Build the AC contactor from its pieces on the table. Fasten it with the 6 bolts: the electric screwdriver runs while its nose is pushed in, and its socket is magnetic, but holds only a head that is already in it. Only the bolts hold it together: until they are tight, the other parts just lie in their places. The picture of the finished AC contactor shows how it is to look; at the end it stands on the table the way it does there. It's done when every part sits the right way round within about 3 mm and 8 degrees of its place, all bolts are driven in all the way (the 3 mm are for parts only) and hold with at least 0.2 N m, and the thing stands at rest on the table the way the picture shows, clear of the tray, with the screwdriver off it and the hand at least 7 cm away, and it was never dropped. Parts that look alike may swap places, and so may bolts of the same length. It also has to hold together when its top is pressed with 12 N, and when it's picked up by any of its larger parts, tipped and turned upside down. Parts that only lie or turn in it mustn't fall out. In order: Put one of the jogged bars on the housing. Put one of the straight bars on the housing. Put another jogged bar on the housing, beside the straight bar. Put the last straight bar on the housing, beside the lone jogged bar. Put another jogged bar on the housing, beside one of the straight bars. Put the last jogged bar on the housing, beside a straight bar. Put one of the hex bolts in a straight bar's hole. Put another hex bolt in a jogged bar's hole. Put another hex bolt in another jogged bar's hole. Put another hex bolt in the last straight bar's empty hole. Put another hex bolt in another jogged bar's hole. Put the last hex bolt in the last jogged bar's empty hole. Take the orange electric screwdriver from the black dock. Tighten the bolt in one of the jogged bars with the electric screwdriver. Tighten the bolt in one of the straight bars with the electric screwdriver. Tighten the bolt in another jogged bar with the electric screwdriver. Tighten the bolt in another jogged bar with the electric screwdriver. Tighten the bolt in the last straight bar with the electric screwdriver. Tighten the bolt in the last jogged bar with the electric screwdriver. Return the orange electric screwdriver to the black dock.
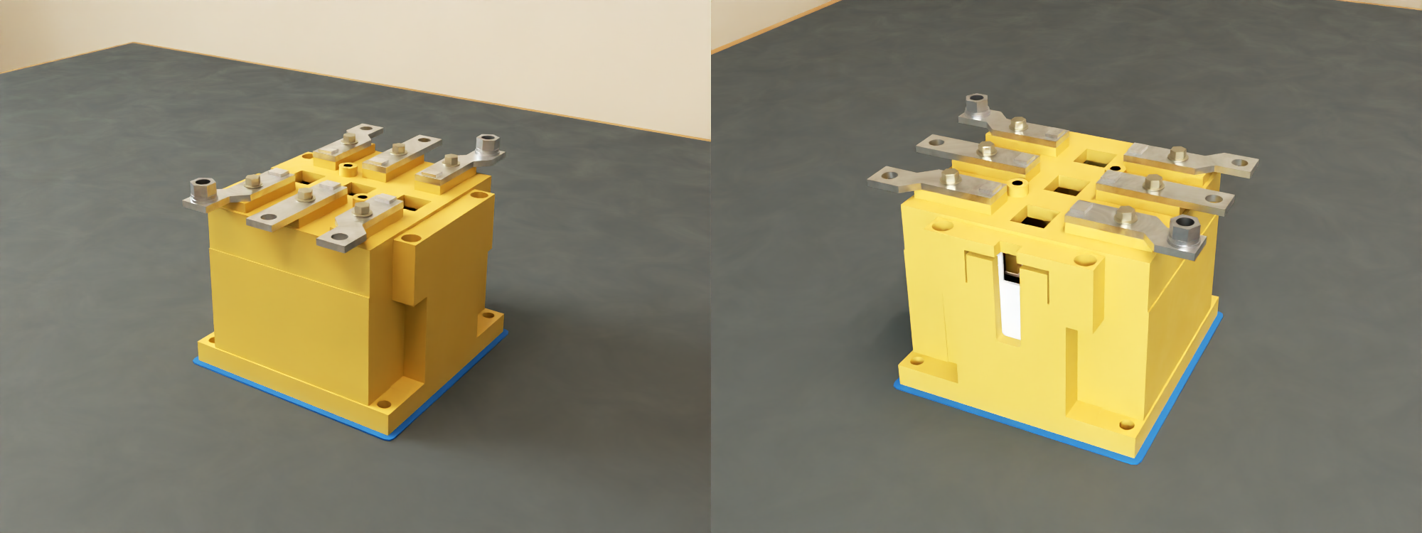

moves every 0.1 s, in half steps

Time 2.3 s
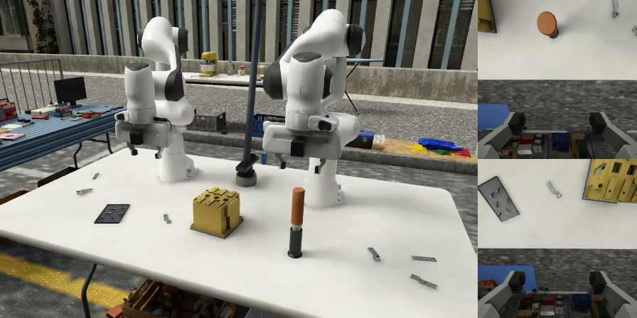C520 R424598521500600500593500463080e424509635 L540587463500600500593500463080e583509572

hold
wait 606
L506502500
L518510498
L538520494500496500460
L560532491500488500460
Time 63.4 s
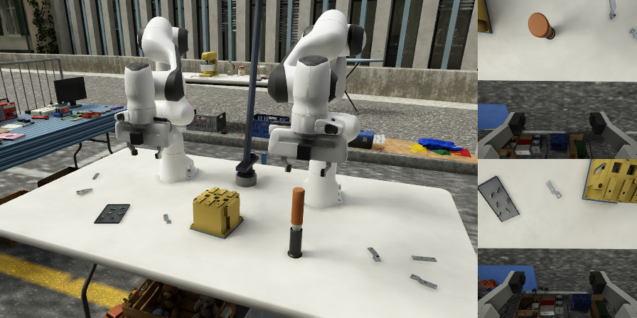C520 R424598521500600500593500463080e424509635 L546590462500600500594500465080e584509572

L578542487500480500460
L588550485500472500460
L588556485500466500470
L588556487500464500500
L586558487500464500500
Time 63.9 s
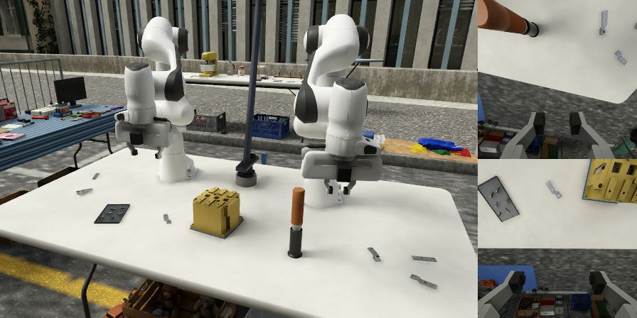C520 R424598521500600499593500463080e424509636 L568604459500600501600500492030e586509569

L586560487498462500500
L586564489498462500500
L586566491500464500500
L584568491500466498500
L582570491500466498500
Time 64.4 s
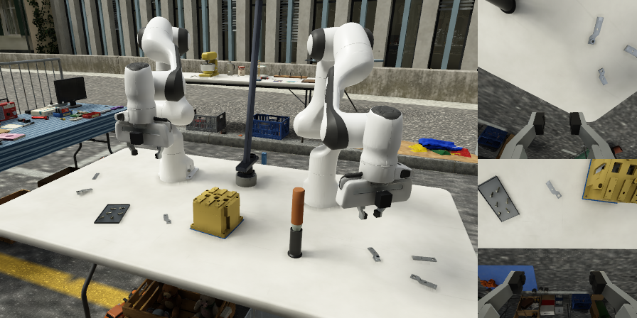C520 R424598521500600499593500463080e424509636 L591621456500600501597500526030e587511560

L584570491498466500500
L584568491498468500500
L586568491500468498500
L584568491500468498500
L586570493498468500500
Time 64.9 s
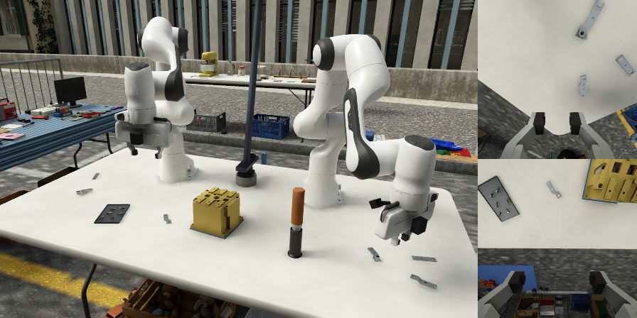C520 R424598521500600499593500463080e424509636 L613639454500600501585500553030e589517546

L584570495498468500500
L580574499500468500500
L574578497500470500500
L564582497498476498500
L544576496498484498500
